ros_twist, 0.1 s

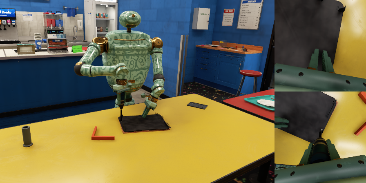R 476 -190 151, 2 1 -100, 50 -87 0, 36. L 475 -24 30, -7 -42 -90, -99 16 0, 12. Base. Camera 1794 -624 661, -88 36 -30, 37 93 3

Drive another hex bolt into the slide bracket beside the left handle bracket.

right_twist: {linear: {x: 0.000, y: 0.000, z: 0.000}, angular: {x: 0.00, y: 0.00, z: 0.00}}
right_gripper: {position: 0.000}
left_twist: {linear: {x: 0.000, y: 0.000, z: 0.000}, angular: {x: 0.00, y: 0.00, z: 0.00}}
left_gripper: {position: 0.012}
cmd_vel: {linear: {x: 0.000, y: 0.000}, angular: {z: 0.00}}
